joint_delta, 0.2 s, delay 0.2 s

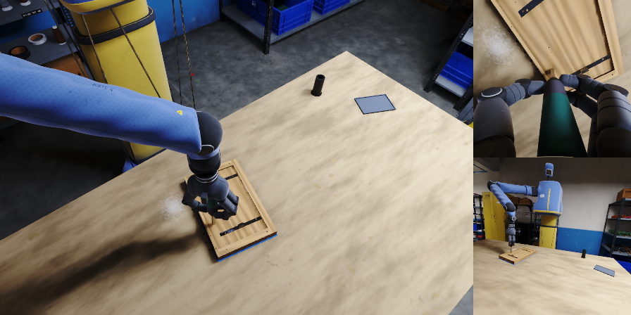R joints 81 28 -118 93 -58 -13 111, 733 -142 107, 5 -2 -100, 73 69 2, 19, tips 0 -21 157, 15 20 158, -15 21 158. Torso joints 946. Base. Camera 1115 -348 954, -47 37 -80, 61 79 1

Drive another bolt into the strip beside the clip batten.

R506519514518491515516485t500514493i500488494m500488495
